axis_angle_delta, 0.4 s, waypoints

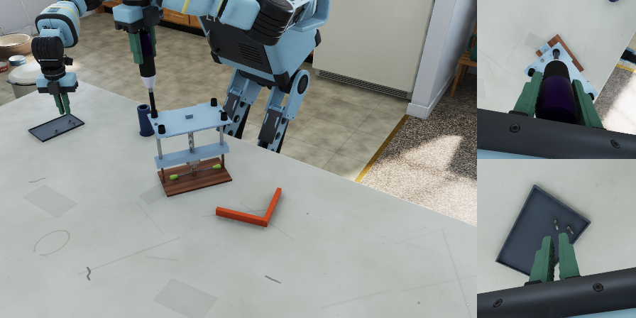R 582 -279 55, 0 1 -100, -69 72 0, 8. L 563 163 354, 0 0 -100, -98 -19 0, 37. Base. Camera 1160 980 762, -61 -54 -58, -66 75 -1

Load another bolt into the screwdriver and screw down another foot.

right position: -0.1 0.1 -4.2; rotation: -0.43 0.47 -0.77 0.6; gripper: 0.8
left position: 0.1 0.0 2.1; rotation: -0.83 0.36 0.42 0.2; gripper: 0.1
base: 0.0 0.0 0.0
